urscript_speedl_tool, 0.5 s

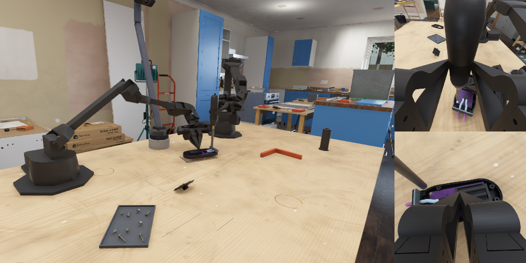R 18 291 941, 25 69 -68, -94 1 -34, 0. L 76 138 940, -68 33 -65, -69 0 72, 32. Camera 337, 1 23 97, 100 -4 0

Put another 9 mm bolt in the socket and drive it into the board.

speedl(in_tool([0.006, 0.003, -0.017, -0.02, -0.02, -0.01]), a=5) # right
rq_move(255) # right
speedl(in_tool([0.054, -0.025, 0.000, 0.02, 0.01, -0.02]), a=5) # left
rq_move(150) # left
